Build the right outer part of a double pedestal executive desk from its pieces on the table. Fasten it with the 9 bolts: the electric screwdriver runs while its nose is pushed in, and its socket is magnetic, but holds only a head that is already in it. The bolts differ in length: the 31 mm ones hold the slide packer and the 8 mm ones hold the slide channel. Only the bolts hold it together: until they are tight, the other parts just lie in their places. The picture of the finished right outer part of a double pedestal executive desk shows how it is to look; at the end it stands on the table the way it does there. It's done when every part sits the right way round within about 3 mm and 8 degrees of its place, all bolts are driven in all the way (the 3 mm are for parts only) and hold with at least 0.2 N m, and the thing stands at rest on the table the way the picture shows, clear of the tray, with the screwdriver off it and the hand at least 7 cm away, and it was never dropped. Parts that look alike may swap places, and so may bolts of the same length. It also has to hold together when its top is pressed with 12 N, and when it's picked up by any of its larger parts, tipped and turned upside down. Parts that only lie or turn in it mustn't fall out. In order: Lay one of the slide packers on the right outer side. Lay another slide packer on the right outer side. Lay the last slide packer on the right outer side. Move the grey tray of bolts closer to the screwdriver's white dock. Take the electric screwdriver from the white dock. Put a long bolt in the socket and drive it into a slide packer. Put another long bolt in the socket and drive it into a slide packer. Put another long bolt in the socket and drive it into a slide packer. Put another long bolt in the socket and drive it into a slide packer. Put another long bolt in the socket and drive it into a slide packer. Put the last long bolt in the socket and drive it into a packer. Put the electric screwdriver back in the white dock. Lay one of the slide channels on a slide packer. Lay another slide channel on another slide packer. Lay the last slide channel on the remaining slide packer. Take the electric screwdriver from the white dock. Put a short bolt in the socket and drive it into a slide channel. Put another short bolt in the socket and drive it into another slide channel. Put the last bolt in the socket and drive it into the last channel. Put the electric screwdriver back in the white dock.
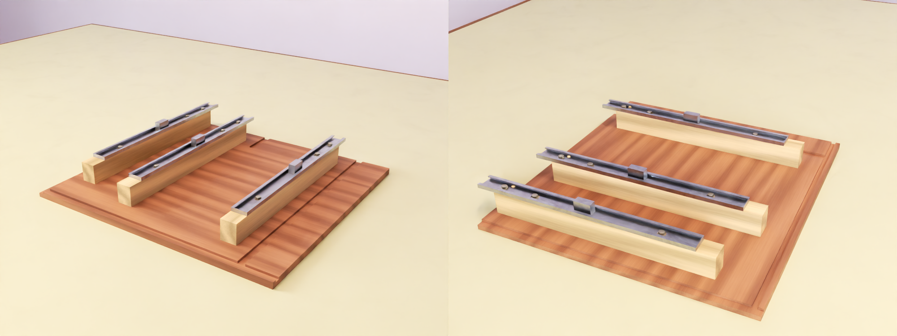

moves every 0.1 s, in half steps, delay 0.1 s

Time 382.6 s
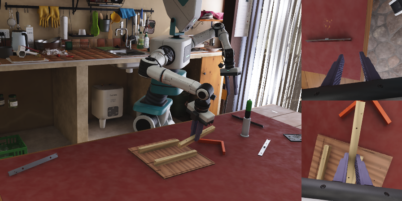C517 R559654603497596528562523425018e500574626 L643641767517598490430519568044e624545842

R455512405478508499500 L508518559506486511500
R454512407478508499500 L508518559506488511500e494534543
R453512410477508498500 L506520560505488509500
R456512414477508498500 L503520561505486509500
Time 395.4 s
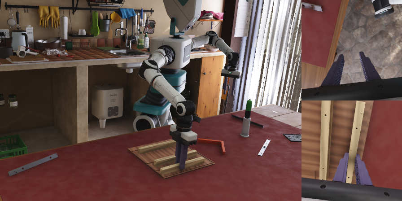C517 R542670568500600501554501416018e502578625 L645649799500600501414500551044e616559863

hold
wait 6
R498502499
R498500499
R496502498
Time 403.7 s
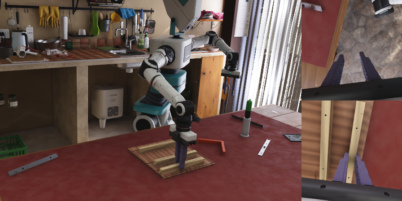C517 R541670568500600501553501415018e503578625 L645649799500600501414500551044e616559863

R496504500500502500500
hold
R497504497500498500500
R499504497
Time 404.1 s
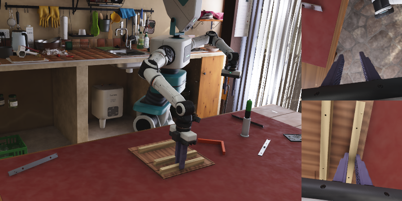C517 R541670568500600501553501415018e502577625 L645649799500600501414500551044e616559863

R499504502500502500500
R497504503
R496506500501500503500
hold
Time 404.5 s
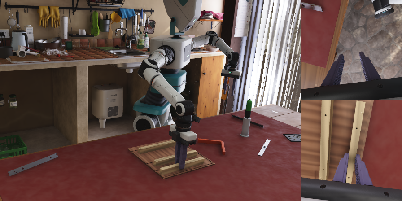C517 R541670568501600501553500415018e502577625 L645649799500600501414500551044e616559863

R496506498
R498504499
hold
hold
hold
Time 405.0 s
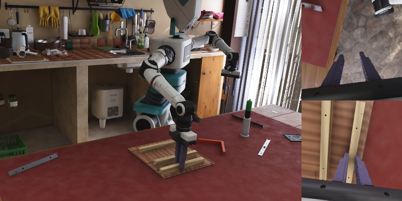C517 R541670568500600501553501415018e502578625 L645649799500600501414500551044e616559863

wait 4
R496502498
R497500497
R495502496
hold
R499502497500498500500
R500502500
R497502501500500500500
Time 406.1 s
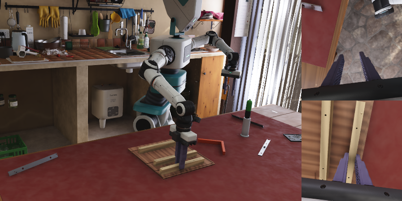C517 R541670568500600502553502415018e503578625 L645649799500600501414500551044e616559863

hold
R499502497
hold
R500502500
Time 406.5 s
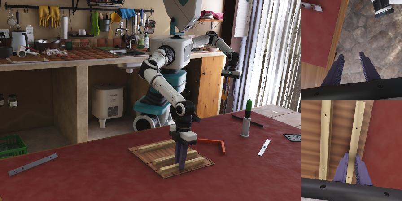C517 R541670568500600502553502415018e503578625 L645649799500600501414500551044e616559863

R499504502
R500506500
R498508499
R498506499
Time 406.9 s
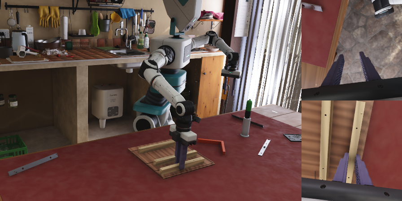C517 R541670568500600501553501415018e502578625 L645649799500600501414500551044e616559863

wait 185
R498506499499500502522
hold
hold
hold
hold
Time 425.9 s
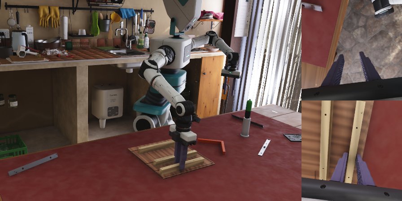C517 R541671568500600501553501415040e502578625 L645649799500600501414500551044e616559863

R502500501500500500500
hold
R503492499
R501482498
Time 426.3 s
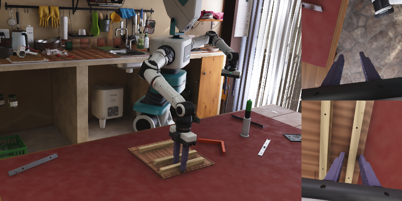C517 R541670568500600501553501415040e502578625 L645649799500600501414500551044e616559863

R500468500
R502458501
R500454500
R500458500
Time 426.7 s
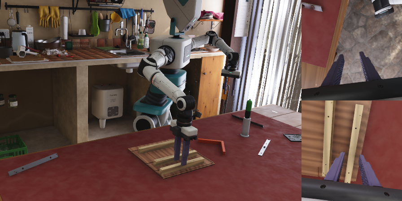C517 R541662568500600501553501415040e500574626 L645649799500600501414500551044e616559863

R498468499
hold
hold
hold
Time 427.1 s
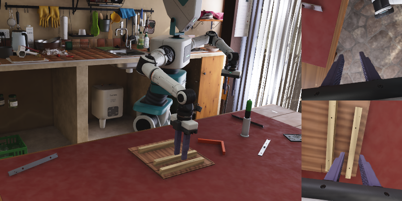C517 R541658568500600501553501415040e499572626 L645649799500600501414500551044e616559863

hold
R502500501 L499500502 B498500503
R515500500500498500500 L498500510500498500500 B488500514
R544500505500494500500 L492500527500494500500 B474499531
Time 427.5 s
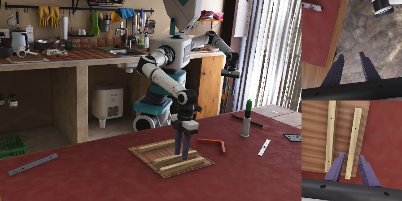C517 R544658568499600501555501417040e501573626 L642650802500600501413499549044e612559866

R571498513500488500500 L481498546498490499500 B461498547
R581496519500488500500 L476498553498488499500 B453498558
R570500521498490499500e543526497 L479500546500488500500 B449498561
R543500513498492499500 L487500529 B452498558
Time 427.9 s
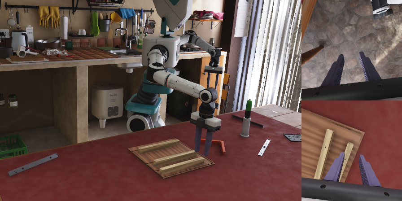C517 R572658584499600502574502433040e514582628 L610649834500600500403500526044e565562891

R508500501498498499500 L496500505 B460498549
R478504486500504500500 L511500481502504501500 B472498535
R448504470500510500500 L525500463502508501500 B486499518
R427504462500512500500 L532500453500512500500
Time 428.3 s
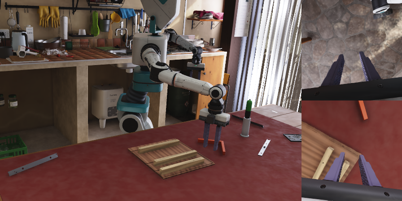C517 R574658591499600501580501440040e513579630 L590649844500600501401500517044e541561896

R427502467500512500500 L532502458500512500500
R450498480502508501500 L522502471500508500500
R474498490 L509500484500504500500
R488500497500502500500
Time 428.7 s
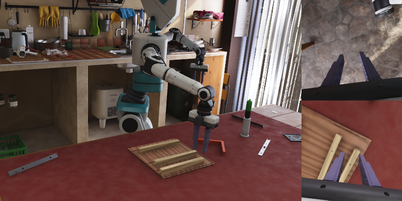C517 R563658586499600501576502435040e507573629 L595649837500600501403500523044e549559891

R496500498 L502500501
hold
hold
hold
R500500500
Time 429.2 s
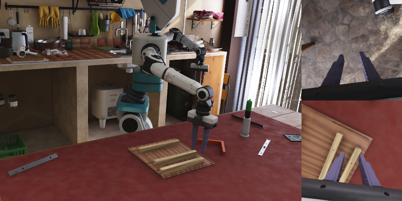C517 R563658586499600501575501434040e506572629 L595649837500600501403500523044e549559891

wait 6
B501500501
R507500503 L498500504 B508500508
R525500509500496500500 L492500514500496500500 B519500519
R548502520500492500500 L484502526500492500500 B531501532
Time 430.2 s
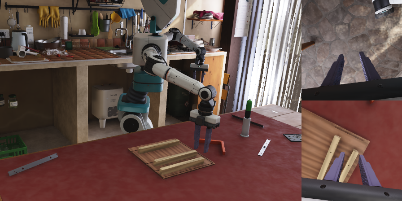C517 R573658588500600501578501437040e515574630 L596649841501600501402500520044e548559893

R561502525499490502500 L478504529499490502500 B542502544
R561500530499490502500 L475502530499490502500 B551502553
R555500529499492502500 L477502527500492500500 B558503559
R542500523499494502500 L480502520500494500500 B562504563
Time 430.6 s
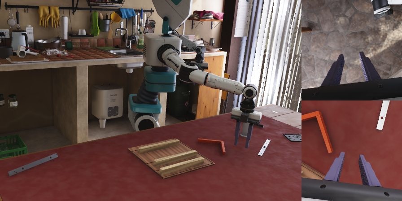C517 R634658612499600501590502456040e566582639 L599649863501600501400501497044e540562905

R528500520498494499500 L483502514499494502500 B562504564
R517498512 L490500508 B560503563
R502498501 L497498501 B556503559
R489500491500502500500 L506500496502502501500 B550503552
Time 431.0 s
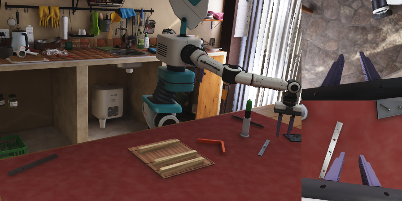C517 R691658648499600500597502477040e619584660 L603649885500600500403500475044e536563914

R478500481500504500500 L514500493502504501500 B541502542
R469498466501506498500 L523500488500506500500 B530501532
R462498454501508498500 L530498483500510500500 B518500520
R455498449501510498500 L535498481501510498500 B507500507
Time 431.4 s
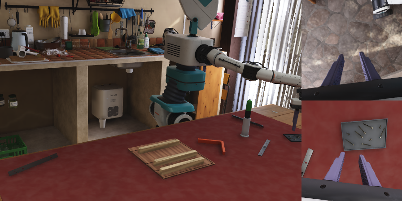C517 R711658662498600500599502483040e638579670 L609650895499600500405499470044e542561919

R455500449501510498500 L535498481501510498500
R464500459502508501500 L527498484500508500500
R479500478502504501500 L517500492500504500500
R494500493500502500500 L508502497
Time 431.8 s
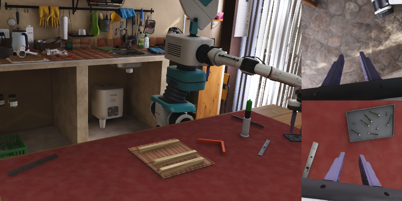C517 R703658654499600501597501477040e633573666 L615649891499600501403499476044e549560918

hold
R498500499
hold
R498500499 L502500501
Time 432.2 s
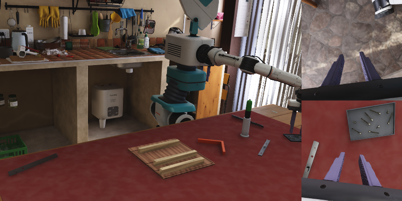C517 R703658653499600500597501477040e633572666 L616650891499600501403500476044e550560918

hold
R500500500 L500500500
R500500500500500500540 L498500499
R503500503500504500540
R507500508500512500540
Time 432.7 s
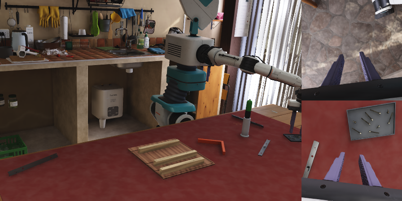C517 R703658653499600500597501476040e633572666 L616650891500600501403500476044e550560918

R510502511500520500540
R513504515500526500540
R515502520498530499540
R517502521498534499530
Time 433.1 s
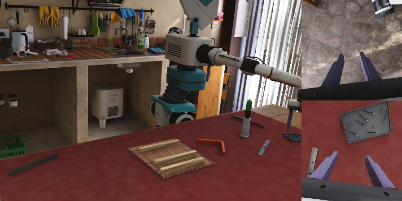C517 R706658656499600500592501461094e635575667 L616650891500600501403500475044e550560918

R517502521500534500500
R517504521500534500500
R518504519498536499500
R517504521498536499500
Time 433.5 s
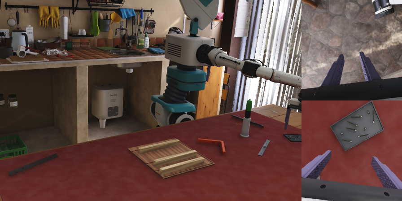C517 R710659661499600500578501438113e638579669 L616650891500600501403500475044e550560918

R516502523501534498500
R518502523501534498500
R517502521500534500500
R517504521500534500500
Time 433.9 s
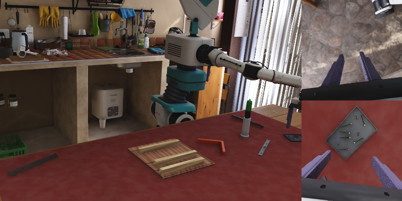C517 R713659666500600500559500419113e640582672 L616650891500600501403500475044e550560918

R518504519498534499500
R517502521500534500500
R517502521500534500500
R519502522500534500500
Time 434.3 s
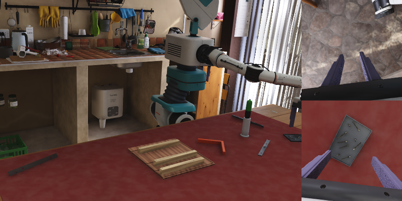C517 R717660670500600500535500406113e644585675 L616650891500600501403500475044e550560918

R518506519500532500500
R514512517498528499500
R509518513498522499500
R507522510500516500500
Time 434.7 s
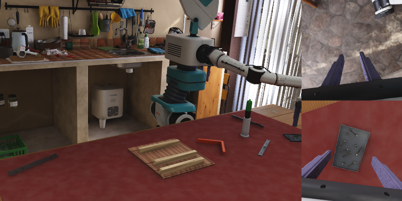C517 R721662674500600499512499401113e647588678 L616650891500600501403500475044e550560918

R504524506501510498500
R502524501
R500518500500500500500
R502512501
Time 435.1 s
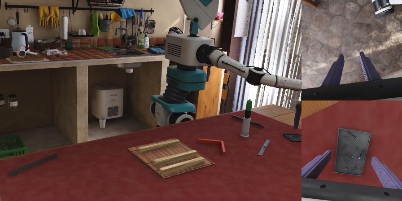C517 R721667675501600499506499400113e647590679 L616650891500600501403500476044e550560918

hold
hold
hold
hold
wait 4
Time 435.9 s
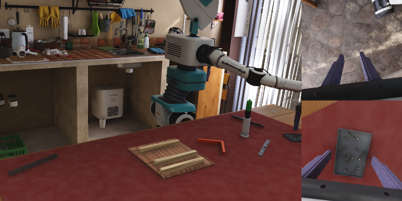C517 R722668675500600500506499400113e648590680 L616650891500600501403500475044e550560918

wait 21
R500504500
R497512501
R497520501
R499520502
R499518502500502500500
